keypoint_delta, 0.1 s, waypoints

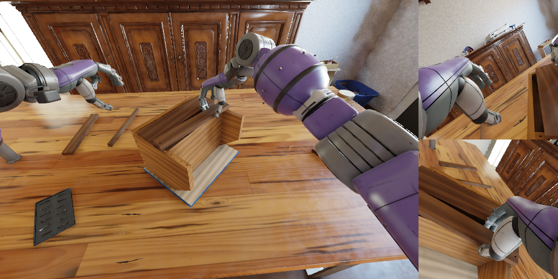R 6 302 466, -7 100 -7, -74 -1 67, 30, tips 15 23 124, 23 68 125, 7 68 125, -10 43 56. L -264 214 413, 22 85 48, -16 52 -84, 59, tips 15 -10 124, 24 -84 125, 6 -84 125, -10 -40 66. Base. Head 11 43. Camera 516, 0 68 73, 100 0 0

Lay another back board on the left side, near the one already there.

R498501500490500512511500492t504537486i497479493m499483494r500500500 L500500500500503496502498504t500501500i500500500m500500500r500499499 B500501501 E499500
